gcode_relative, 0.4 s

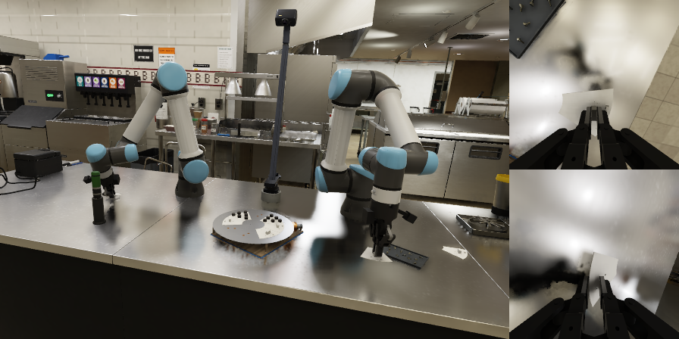R 267 -728 31, -53 -20 -82, -77 -29 57, 15. L 586 422 103, 0 1 -100, 96 27 0, 7. Camera 1476 230 532, -95 -21 -25, -23 97 5

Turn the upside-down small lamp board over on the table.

T1 G91 G1 X-2.4 Y-1.0 Z10.3 A0.0 B0.0 C0.0 S9.8
T2 G91 G1 X-16.7 Y-86.9 Z7.7 A0.2 B0.3 C0.5 S4.8
